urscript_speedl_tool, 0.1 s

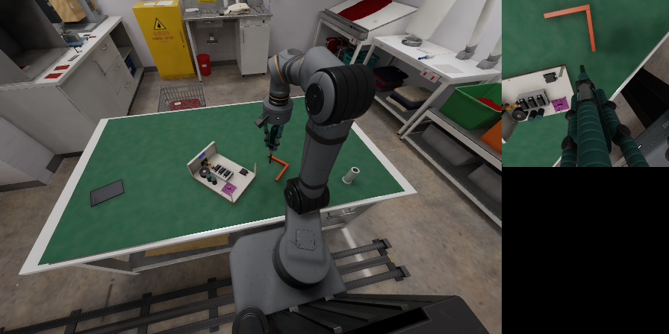R 91 507 498, 1 100 -1, 100 -1 -6, 30. Base. Camera 766, 0 80 60, 100 0 0

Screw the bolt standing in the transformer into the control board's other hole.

speedl(in_tool([-0.014, -0.224, -0.006, 0.00, 0.00, 0.00]), a=5)
rq_move(254)
set_base([0.000, 0.000, 0.00])
